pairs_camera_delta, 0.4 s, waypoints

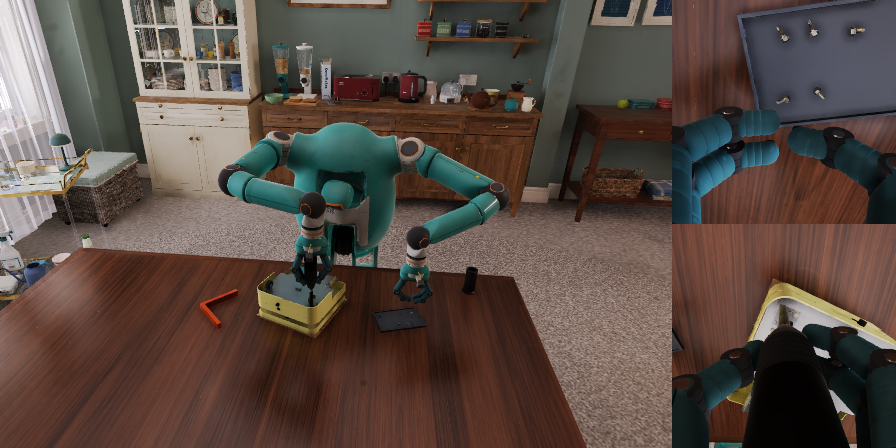R -70 158 1278, -4 88 46, -100 -3 -2, 22, tips 0 -20 146, 12 21 146, -12 18 147. L 245 250 1434, -1 89 46, -100 0 -3, 5, tips 0 11 129, 12 -11 130, -12 -11 130. Base. Camera 922, 1 -89 -46

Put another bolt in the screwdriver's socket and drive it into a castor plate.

R: position x=+0 y=-11 z=-6 rotation rx=-0.2 ry=-0.1 rz=+0.1 grip=-15 thumb thumb_x=+0 thumb_y=+31 thumb_z=-17 index index_x=+0 index_y=-26 index_z=-12 middle middle_x=+0 middle_y=-23 middle_z=-10 | L: position x=+0 y=+0 z=+1 grip=-1 thumb thumb_x=+0 thumb_y=+0 thumb_z=+0 index index_x=+0 index_y=+1 index_z=+0 middle middle_x=+0 middle_y=+1 middle_z=+0 | base forward=+0 left=+0 turn_left=+0.0
